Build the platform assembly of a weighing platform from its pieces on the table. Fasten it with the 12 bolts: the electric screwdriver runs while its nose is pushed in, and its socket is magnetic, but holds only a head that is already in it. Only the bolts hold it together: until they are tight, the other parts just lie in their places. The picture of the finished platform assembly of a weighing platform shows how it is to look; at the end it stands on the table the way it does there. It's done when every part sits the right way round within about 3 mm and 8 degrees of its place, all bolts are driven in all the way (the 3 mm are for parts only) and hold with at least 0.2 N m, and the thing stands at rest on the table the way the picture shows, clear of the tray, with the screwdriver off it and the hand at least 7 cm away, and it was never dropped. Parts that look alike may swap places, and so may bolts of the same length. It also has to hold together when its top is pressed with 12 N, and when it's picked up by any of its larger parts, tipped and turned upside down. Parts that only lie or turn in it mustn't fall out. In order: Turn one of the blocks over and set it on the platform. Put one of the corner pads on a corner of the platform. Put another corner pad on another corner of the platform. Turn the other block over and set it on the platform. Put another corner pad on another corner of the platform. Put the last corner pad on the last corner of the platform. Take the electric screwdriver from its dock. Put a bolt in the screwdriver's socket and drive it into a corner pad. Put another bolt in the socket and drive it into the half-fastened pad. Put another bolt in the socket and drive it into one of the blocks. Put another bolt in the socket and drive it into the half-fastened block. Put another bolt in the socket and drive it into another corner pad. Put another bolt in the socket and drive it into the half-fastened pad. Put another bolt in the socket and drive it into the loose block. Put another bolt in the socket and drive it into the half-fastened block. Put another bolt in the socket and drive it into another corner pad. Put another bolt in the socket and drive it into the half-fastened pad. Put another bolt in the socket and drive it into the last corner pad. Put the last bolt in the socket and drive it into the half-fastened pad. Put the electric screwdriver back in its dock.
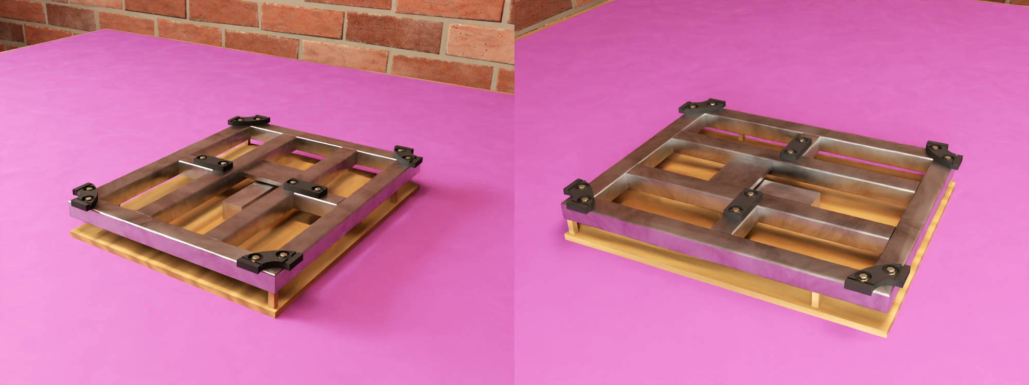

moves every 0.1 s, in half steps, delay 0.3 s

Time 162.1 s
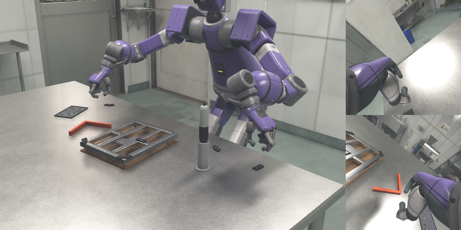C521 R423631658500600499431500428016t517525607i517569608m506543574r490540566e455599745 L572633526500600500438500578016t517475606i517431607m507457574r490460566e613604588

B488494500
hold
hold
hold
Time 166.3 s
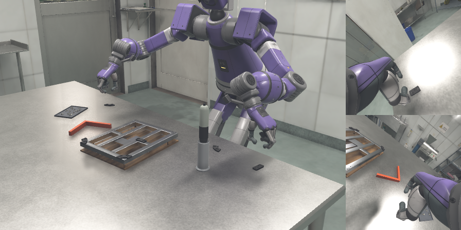C521 R427631673500600499431500428016t517525607i517569608m506543574r490540566e460599764 L576639541500600500438499578016t517475606i517431607m507457574r490460566e618606608

L500544502
L500538500
L500526500
L500514500
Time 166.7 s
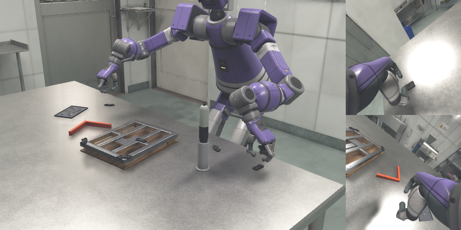C521 R427631673500600499431500428016t517525607i517569608m506543574r490540566e460599764 L577653542500600501438499578016t517475606i517431607m507457574r490460566e618610611

hold
L500500500
hold
hold
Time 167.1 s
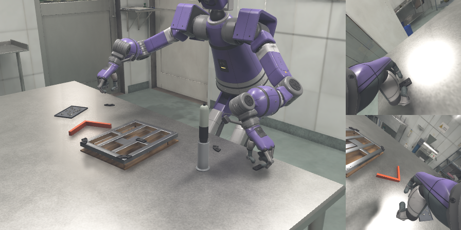C521 R427631673500600499431500428016t517525607i517569608m506543574r490540566e460599764 L577658542500600500438500578016t517475606i517431607m507457574r490460566e617612613

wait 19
L500504500
L500506498500500498500
L500508498
L498508498500498498500
L498508500
L500508500
L502508500
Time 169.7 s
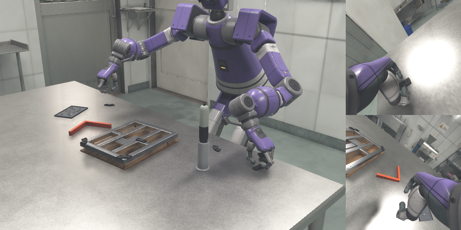C521 R427631673500600499431500428016t517525607i517569608m506543574r490540566e460599764 L577659541501600500438500578016t517475606i517431607m507457574r490460566e616612613

L500506500
L500506500
L500508500
L500500500i500501501
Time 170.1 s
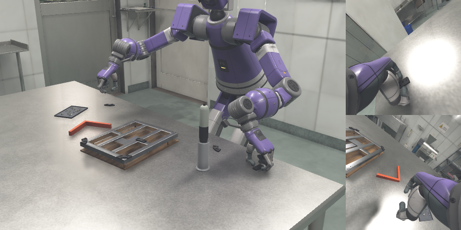C521 R427631673500600499431500428016t517525607i517569608m506543574r490540566e460599764 L577660541501600500437500578016t517475606i517431607m507457574r490460566e616613613

hold
hold
Li500500501
hold
